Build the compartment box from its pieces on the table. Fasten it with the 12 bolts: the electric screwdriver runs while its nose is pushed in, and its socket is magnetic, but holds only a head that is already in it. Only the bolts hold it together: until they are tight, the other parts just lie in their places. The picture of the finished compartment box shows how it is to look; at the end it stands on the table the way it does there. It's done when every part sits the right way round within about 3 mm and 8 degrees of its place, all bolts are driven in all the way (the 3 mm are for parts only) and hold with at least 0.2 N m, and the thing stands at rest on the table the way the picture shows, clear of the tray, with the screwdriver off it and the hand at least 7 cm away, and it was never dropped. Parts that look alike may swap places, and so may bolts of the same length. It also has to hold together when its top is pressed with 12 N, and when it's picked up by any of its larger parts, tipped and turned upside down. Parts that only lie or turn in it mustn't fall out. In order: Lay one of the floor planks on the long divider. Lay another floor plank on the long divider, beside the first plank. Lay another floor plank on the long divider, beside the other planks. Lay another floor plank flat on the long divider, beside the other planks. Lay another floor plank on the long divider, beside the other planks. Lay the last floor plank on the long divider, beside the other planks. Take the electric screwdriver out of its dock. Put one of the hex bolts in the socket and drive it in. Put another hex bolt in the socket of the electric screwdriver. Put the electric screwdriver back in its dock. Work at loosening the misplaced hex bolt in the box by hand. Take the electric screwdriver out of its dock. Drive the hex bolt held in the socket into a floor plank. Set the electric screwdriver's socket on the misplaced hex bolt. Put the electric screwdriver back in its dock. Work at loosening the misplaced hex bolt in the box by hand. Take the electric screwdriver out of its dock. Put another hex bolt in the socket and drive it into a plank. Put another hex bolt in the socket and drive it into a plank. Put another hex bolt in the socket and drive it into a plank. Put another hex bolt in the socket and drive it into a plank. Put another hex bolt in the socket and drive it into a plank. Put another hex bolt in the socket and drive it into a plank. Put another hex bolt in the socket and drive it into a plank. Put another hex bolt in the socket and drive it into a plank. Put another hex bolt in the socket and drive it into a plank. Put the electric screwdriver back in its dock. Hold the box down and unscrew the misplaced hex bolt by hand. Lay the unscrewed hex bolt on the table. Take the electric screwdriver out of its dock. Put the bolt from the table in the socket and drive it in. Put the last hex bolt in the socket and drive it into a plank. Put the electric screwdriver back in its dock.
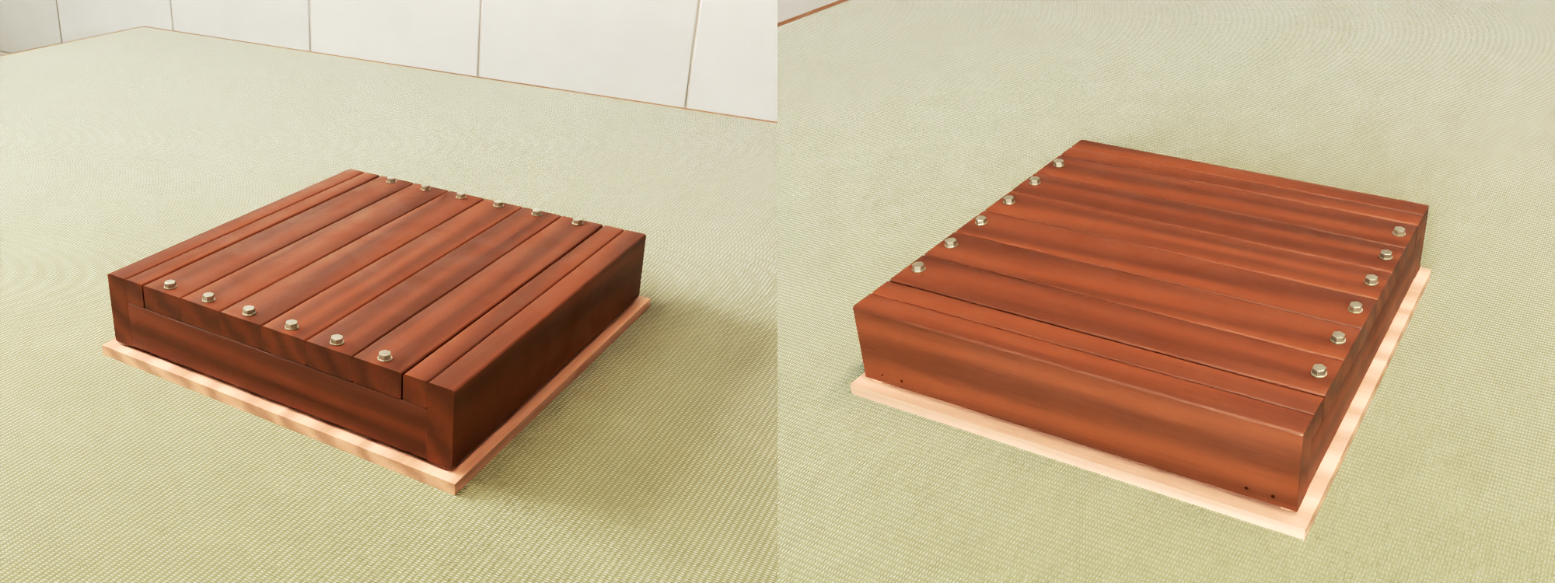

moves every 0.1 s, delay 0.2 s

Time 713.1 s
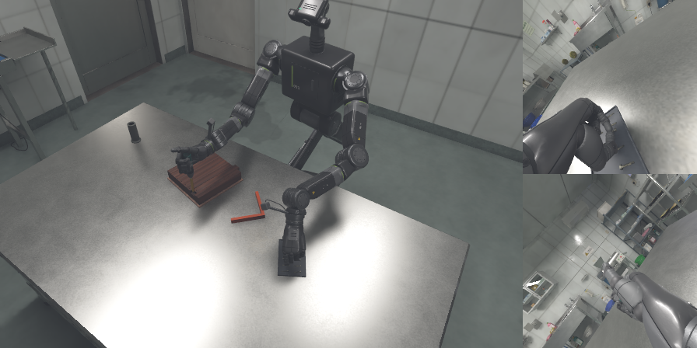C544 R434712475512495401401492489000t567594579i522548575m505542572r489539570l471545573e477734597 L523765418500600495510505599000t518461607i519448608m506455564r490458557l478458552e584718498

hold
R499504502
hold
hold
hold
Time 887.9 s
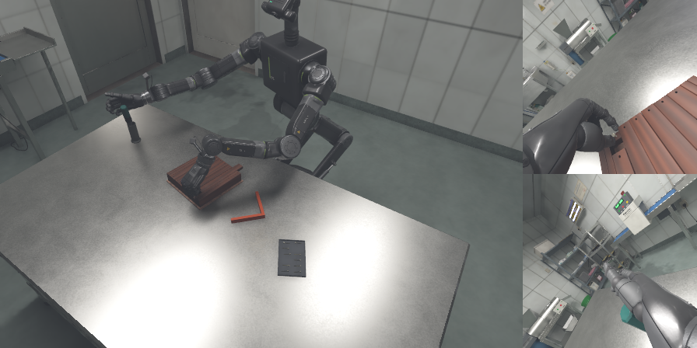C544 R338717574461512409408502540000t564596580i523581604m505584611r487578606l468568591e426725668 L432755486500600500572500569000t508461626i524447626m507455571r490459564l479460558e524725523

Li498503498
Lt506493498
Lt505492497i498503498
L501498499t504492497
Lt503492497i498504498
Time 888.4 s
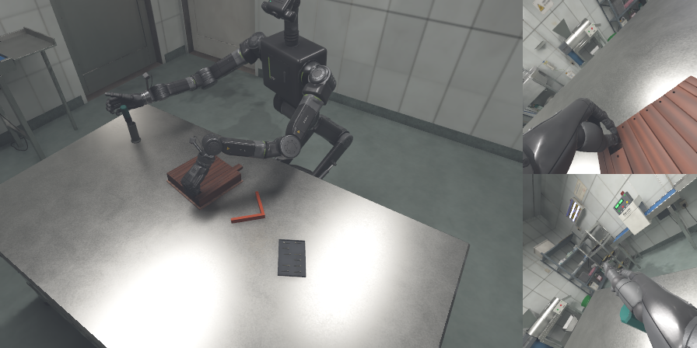C544 R338717574460512409408502540000t564596580i523581604m505584611r487578606l468568591e426725668 L432755487500600500572500569000t514462626i520450624m507455571r490459564l479460558e524725524

hold
Lt501494498i499503499
Lt499503501i498495502
Lt499505501i498493502
Lt500507500i499491501
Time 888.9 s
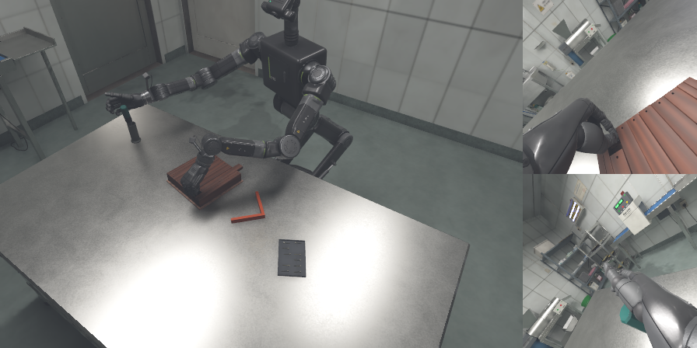C544 R337717574460512409408502540000t564596580i523581604m505584611r487578606l468568591e426725668 L431755487500600500572500569000t518460625i517450624m507455571r490459564l479460558e524725524

Lt498505500
Lt495502500i504498500
Lt491498500i508502500
Lt490495500i509504500
Lt494494500i505505500
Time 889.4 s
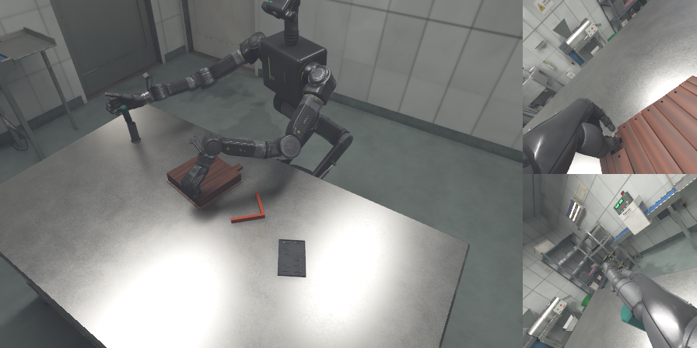C544 R338717574461512409408502540000t564596580i523581604m505584611r487578606l468568591e426725668 L432755486500600500572500569004t514467625i519441625m507455571r490459564l479460558e524725523

Lt500494499i500506499
Lt505492499i496509498
Lt507491498i495511497
Lt507494499i497506498
hold
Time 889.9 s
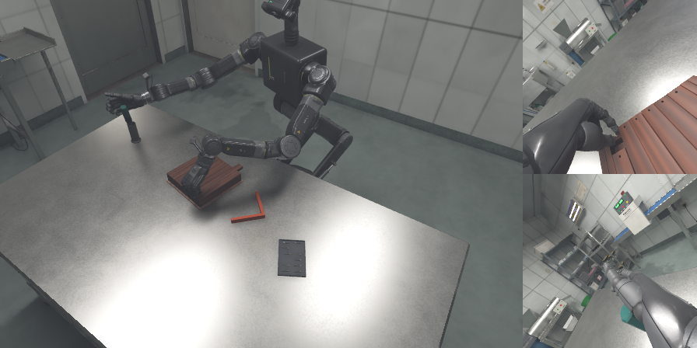C544 R338717574461512409408502540000t564596580i523581604m505584611r487578606l468568591e426725668 L432755486500600500572500569000t508461626i524447625m507455571r490459564l479460558e524725523

Li499503499
hold
Lt506493498i498503498
hold
hold
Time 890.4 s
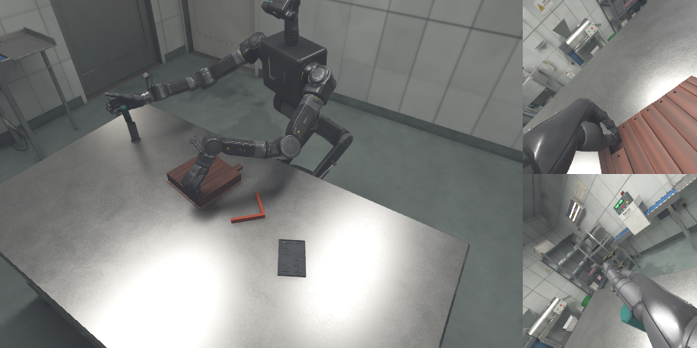C544 R338717574460512409408502540000t564596580i523581604m505584611r487578606l468568591e426725668 L432755487500600500572500569000t511462626i521450625m507455571r490459564l479460558e524725523

Li499503499
Lt501493498
Lt498494498i500501500
Lt495500499i501496501
Lt493505499i502491501
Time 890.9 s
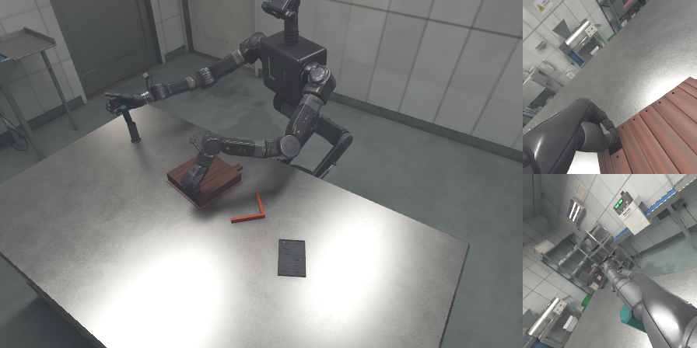C544 R338717574460512409408502540000t564596580i523581604m505584611r487578606l468568591e426725668 L432755487500600500572500569000t517461626i519451624m507455571r490459564l479460558e524725524

Lt494505500
Lt498503500i500494501
Lt502502500i498497500
Lt503502500i496498500
Lt499500500i501500500
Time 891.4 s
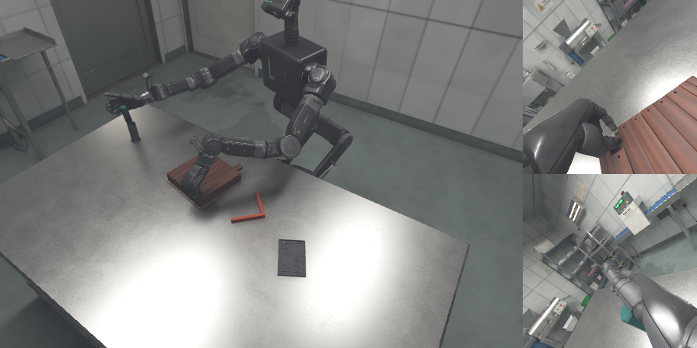C544 R338717574461512409408502540000t564596580i523581604m505584611r487578606l468568591e426725668 L432755486500600500572500569003t511466625i521442625m507455571r490459564l479460558e524725523

Lt500499500i500500501m500500501r500500501l500500501
Lt502499499i498499500m500501503r500501502l500501502
Lt503500499i497499500
Li497499500
hold
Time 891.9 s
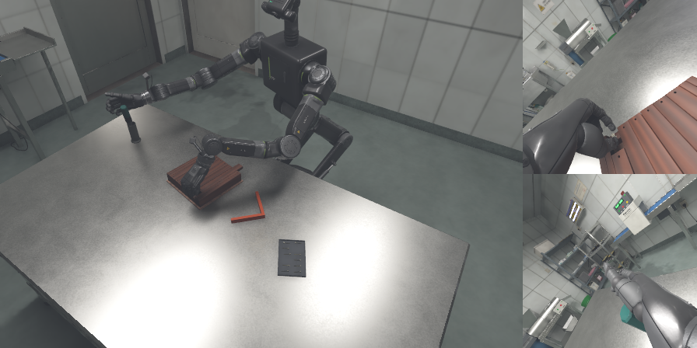C544 R338717574460512409408502540000t564596580i523581604m505584611r487578606l468568591e426725668 L432755486500600500572500569003t514466625i518441625m507456573r490459565l479461559e524725523

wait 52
Lt500499500i500502500
Lt500495500i500505500
hold
Lt500495500i501505500
Lt500501500i501505500
Lt500498499i500503499
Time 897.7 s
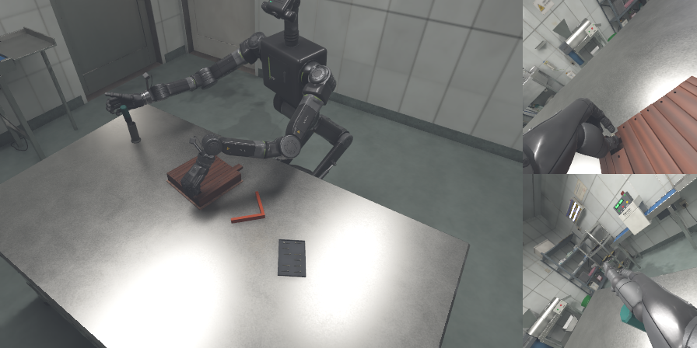C544 R338717574460512409408502540000t564596580i523581604m505584611r487578606l468568591e426725668 L432755486500600500572500569000t515464625i516444626m507456574r490460566l479461560e524725523

Lt501493497i501506497m499500499r500500499l500500499
Lt501488496i501509496m500500497r500500497l500500497
Ll501500497
Lm500500497r500500497
Lm500500497r500500497l501499498
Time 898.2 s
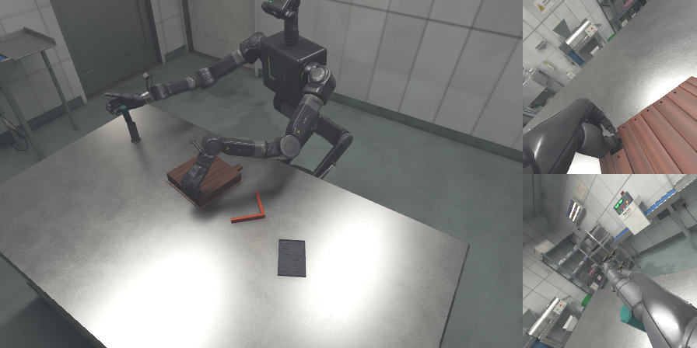C544 R338717574460512409408502540000t564596580i523581604m505584611r487578606l468568591e426725668 L432755487500600500572500569000t515463624i516446625m506456573r490460565l479461558e524725523

Lm500500497l500500498
Lt499494498m500500497r500500497l500500498
Lt499494498m500500497l500500498
Li501505498m500500497r499500497l500500498
Lm500500497l500499498
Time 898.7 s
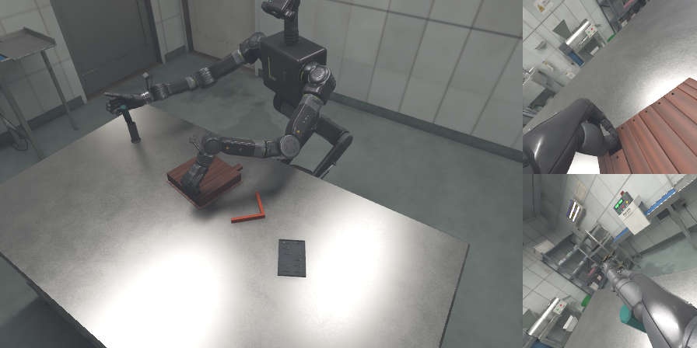C544 R337717574460512409408502540000t564596580i523581604m505584611r487578606l468568591e426725668 L431754487500600500572500569000t517459623i517449624m507456568r491460561l480461555e524725524

Lm500500497r500499498
Li501505498m500499498l500499499
Lr500499499
Lr499499499l500499499
hold
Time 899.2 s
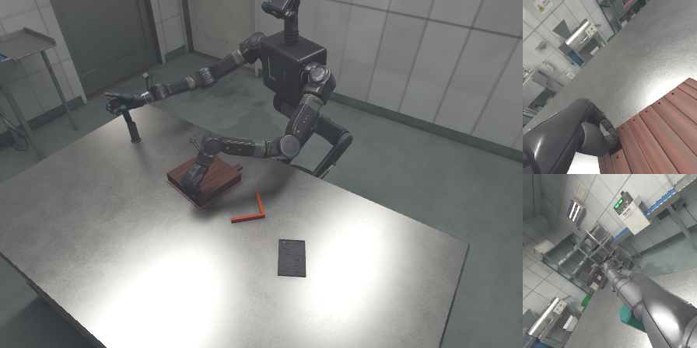C544 R337717574460512409408502540000t564596580i523581604m505584611r487578606l468568591e426725668 L431754487500600500572500569000t517459623i517450624m507456564r490459557l479460552e524725524

Lr500498499l500499499
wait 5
Lt501495498i501498498m500500501r500500501l500500501
Lt500504500i501489500m500500502r500501502
Lt498505500i501490500m500500503r500501502l500501502
Lt495503500i504493501r500501502l501501502
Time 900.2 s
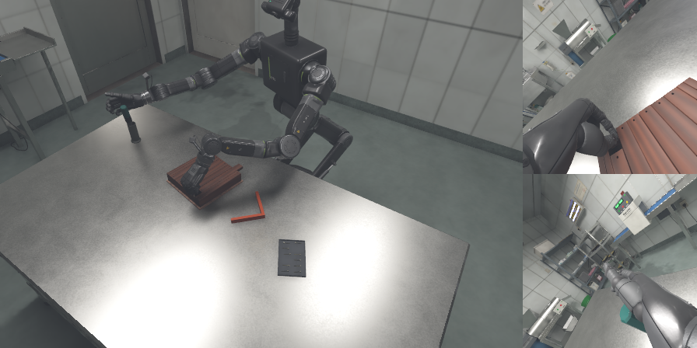C544 R338717574460512409408502540000t564596580i523581604m505584611r487578606l468568591e426725668 L431754487500600500572500569000t517459623i518450624m507455563r490457556l478458551e524725524

Lt492499500i507500501m500500502r500500502
Lt491495500i507503500m500500502r500500502l501500502
Lt495494500i504505500
Lt501492499i499506499m500500502r500500501
Lt507490498i496510497r500500501
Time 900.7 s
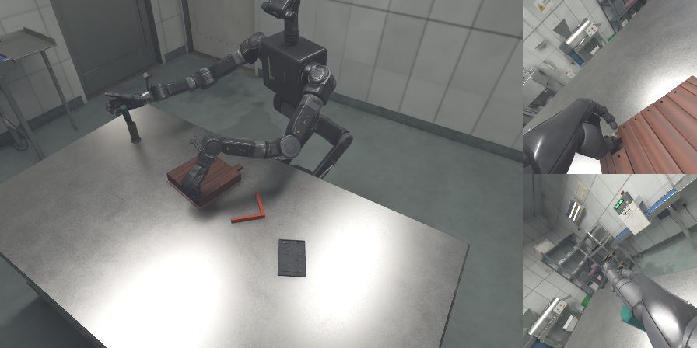C544 R338717574461512409408502540000t564596580i523581604m505584611r487578606l468568591e426725668 L432755486500600500572500569000t509463624i525441624m507455567r490458559l479459554e524725523

Lt510488497i495512496
Lt510491498i496507498l500500501
Lt510492498
hold
Li499503499m500500501r500500501
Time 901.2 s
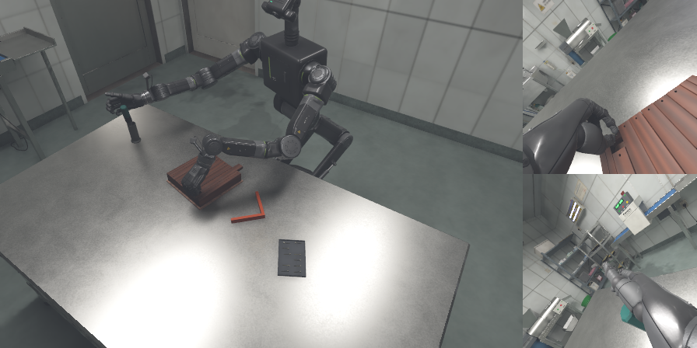C544 R338717574461512409408502540000t564596580i523581604m505584611r487578606l468568591e426725668 L433755486500600500572500569000t510459624i523450623m507455569r490458561l479459555e525725523

hold
hold
hold
hold
hold
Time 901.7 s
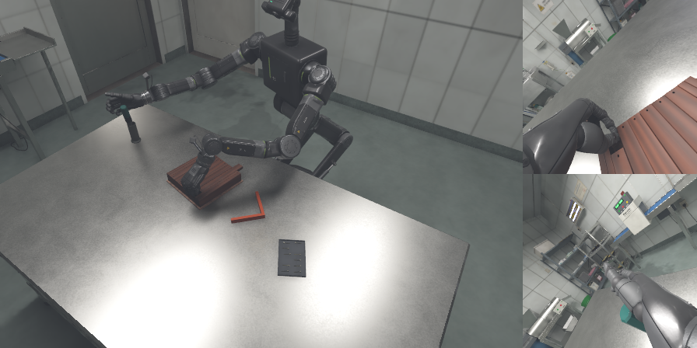C544 R338717574460512409408502540000t564596580i523581604m505584611r487578606l468568591e426725668 L432755487500600500572500569000t519459624i521450623m506455570r490458562l479459555e524725524

Lt498490496i500502498
Lt494496498i502497500
Lt490501499i505493501
Lt490503499i504492502
Lt494503499i502492502
Lt502501499i498492502
Lt506502500i495494501
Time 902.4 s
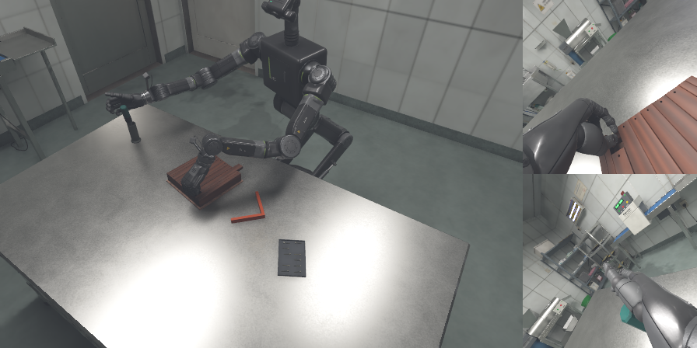C544 R338717574461512409408502540000t564596580i523581604m505584611r487578606l468568591e426725668 L432755487500600500572500569000t515461624i523448622m506455570r490458562l479459555e524725523

Lt501500500i499500500
Lt499499500i500501500m500500501r500501501l500501501
Lt501501501i497501502m500501504r500502504l500502503
Lt503501501i495500502m500501504l500501504
Ll500501503
